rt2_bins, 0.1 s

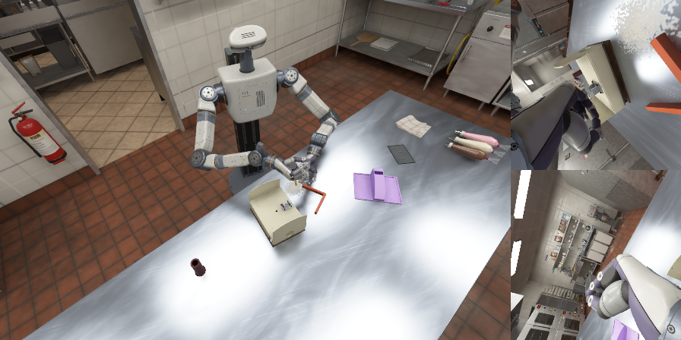R 680 44 350, 23 95 20, 97 -19 -18, 0, tips 15 31 122, 20 38 121, 4 34 118, -10 39 74, -22 37 73. L 635 89 143, 93 -12 -36, 22 94 27, 0, tips 17 -38 106, 19 -51 108, 7 -43 70, -10 -41 62, -22 -39 57. Base. Camera 1245 -323 1075, -64 17 -75, 32 94 -7

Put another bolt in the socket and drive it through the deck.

0 127 135 128 133 125 122 255 128 128 128 128 128 128 128 128 128 128 128 128 128 128 128 128 128 128 128 128 128 255 128 128 128 128 128 128 128 128 128 128 128 128 128 128 128 128 128 128
